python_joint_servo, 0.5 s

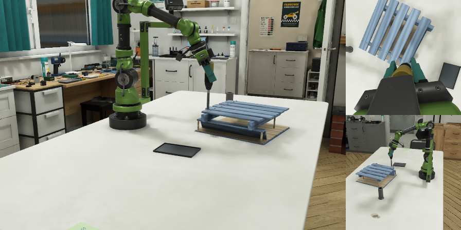R joints -13 -5 -11 118 2 52 -45, 379 53 233, 38 21 -90, 42 -91 -3, 41. Camera 847 -1303 430, -42 88 -24, 90 43 0
arm.servo_j([-0.221, -0.089, -0.190, 2.066, 0.032, 0.901, -0.789])
arm.gripper.move(0.041)

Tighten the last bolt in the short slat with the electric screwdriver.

arm.servo_j([-0.219, -0.084, -0.193, 2.076, 0.042, 0.884, -0.794])
arm.gripper.move(0.020)
